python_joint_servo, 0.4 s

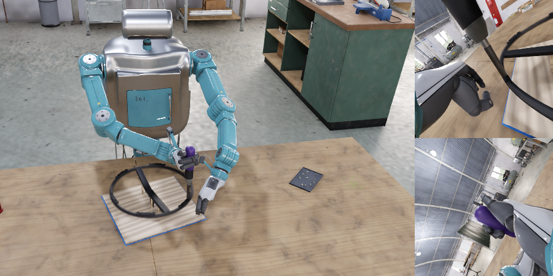R joints 77 -2 -82 54 120 42 48, 717 111 297, 46 80 39, 87 -48 -3, 0, tips 65 96 78, 21 30 79, 5 27 65. L joints 81 9 -61 28 88 -43 -28, 736 101 71, 5 -24 -97, -84 51 -17, 4, tips 18 -33 107, 18 -61 108, 7 -43 74. Torso joints 237. Base. Camera 1861 -202 1093, -82 23 -52, 24 97 5
right.servo_j([1.342, -0.034, -1.428, 0.941, 2.095, 0.725, 0.837])
right.gripper.move(0.000)
right.move_thumb(0.065, 0.096, 0.078)
right.move_index(0.021, 0.030, 0.079)
right.move_middle(0.005, 0.027, 0.065)
left.servo_j([1.408, 0.162, -1.062, 0.492, 1.538, -0.758, -0.480])
left.gripper.move(0.004)
left.move_thumb(0.018, -0.033, 0.107)
left.move_index(0.018, -0.061, 0.108)
left.move_middle(0.007, -0.043, 0.074)
torso.move(0.237)
base.move(0.000, 0.000, 0.000)

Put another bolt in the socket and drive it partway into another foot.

right.servo_j([1.334, -0.035, -1.430, 0.935, 2.078, 0.731, 0.858])
right.move_thumb(0.064, 0.095, 0.080)
right.move_index(0.022, 0.031, 0.066)
right.move_middle(0.006, 0.033, 0.057)
left.servo_j([1.410, 0.159, -1.060, 0.485, 1.540, -0.758, -0.486])
left.move_middle(0.007, -0.043, 0.073)
